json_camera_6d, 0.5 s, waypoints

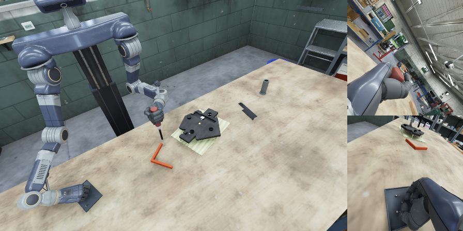R -468 400 873, 5 50 87, 95 -30 12, 1, tips 18 35 106, 19 59 108, 6 43 74, -10 40 66, -22 39 59. L -134 13 755, -71 45 -54, -70 -35 62, 0, tips 36 -63 102, 20 -35 72, 6 -34 71, -9 -31 65, -22 -30 63. Base. Camera 829, -12 -72 -68
{"right": {"position": [-0.468, 0.400, 0.873], "rotation": [-0.321, -0.814, 0.484, 0.946, -0.301, 0.122], "gripper": 0.001, "thumb": [0.018, 0.035, 0.106], "index": [0.019, 0.059, 0.108], "middle": [0.006, 0.043, 0.074], "ring": [-0.010, 0.040, 0.066], "little": [-0.022, 0.039, 0.059]}, "left": {"position": [-0.134, 0.013, 0.755], "rotation": [-0.094, -0.822, -0.562, -0.702, -0.345, 0.623], "gripper": 0.000, "thumb": [0.036, -0.063, 0.102], "index": [0.020, -0.035, 0.072], "middle": [0.006, -0.034, 0.071], "ring": [-0.009, -0.031, 0.065], "little": [-0.022, -0.030, 0.063]}, "base": [0.000, 0.000, 0.000]}

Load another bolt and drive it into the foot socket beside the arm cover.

{"right": {"position": [-0.467, 0.403, 0.876], "rotation": [-0.320, -0.814, 0.486, 0.946, -0.299, 0.121], "gripper": 0.000, "thumb": [0.018, 0.035, 0.106], "index": [0.018, 0.058, 0.108], "middle": [0.006, 0.044, 0.074], "ring": [-0.010, 0.040, 0.066], "little": [-0.021, 0.039, 0.059]}, "left": {"position": [-0.133, 0.013, 0.755], "rotation": [-0.098, -0.819, -0.565, -0.704, -0.344, 0.621], "gripper": 0.001, "thumb": [0.034, -0.065, 0.101], "index": [0.021, -0.044, 0.056], "middle": [0.005, -0.046, 0.059], "ring": [-0.010, -0.043, 0.053], "little": [-0.021, -0.039, 0.048]}, "base": [0.001, 0.001, 0.000]}
